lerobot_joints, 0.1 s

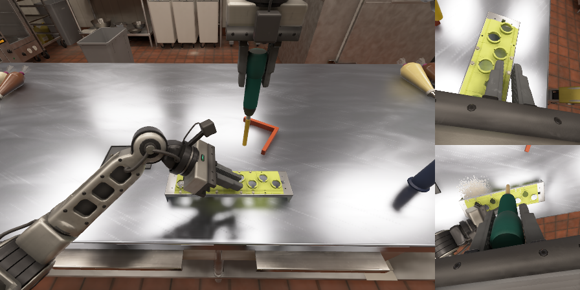R joints 107 21 -84 82 -76 103 -117, 467 -68 283, 2 1 -100, 0 -100 -1, 34. L joints 29 23 -41 111 -108 71 -33, 376 -42 77, 0 -81 -59, -100 -4 5, 13. Torso joints 335. Base. Head 0 45. Camera 121 0 451, 71 0 -71, 0 -100 0
{"right_j1.pos": 107.4, "right_j2.pos": 20.8, "right_j3.pos": -84.1, "right_j4.pos": 81.6, "right_j5.pos": -75.8, "right_j6.pos": 103.3, "right_j7.pos": -116.6, "right_grip.pos": 31, "left_j1.pos": 28.9, "left_j2.pos": 23.3, "left_j3.pos": -41.1, "left_j4.pos": 111.2, "left_j5.pos": -107.9, "left_j6.pos": 70.8, "left_j7.pos": -33.2, "left_grip.pos": 12, "t1.pos": 335.5, "forward.pos": 0.0, "left.pos": 0.0, "turn_left.pos": 0.0, "pan.pos": 0.1, "tilt.pos": 44.9}

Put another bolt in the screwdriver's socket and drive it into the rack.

{"right_j1.pos": 110.7, "right_j2.pos": 17.2, "right_j3.pos": -85.9, "right_j4.pos": 74.2, "right_j5.pos": -74.1, "right_j6.pos": 103.9, "right_j7.pos": -120.3, "right_grip.pos": 22, "left_j1.pos": 31.6, "left_j2.pos": 25.1, "left_j3.pos": -38.5, "left_j4.pos": 112.9, "left_j5.pos": -106.6, "left_j6.pos": 76.6, "left_j7.pos": -18.8, "left_grip.pos": 8, "t1.pos": 334.5, "forward.pos": 0.0, "left.pos": 0.0, "turn_left.pos": 0.0, "pan.pos": 0.1, "tilt.pos": 44.9}
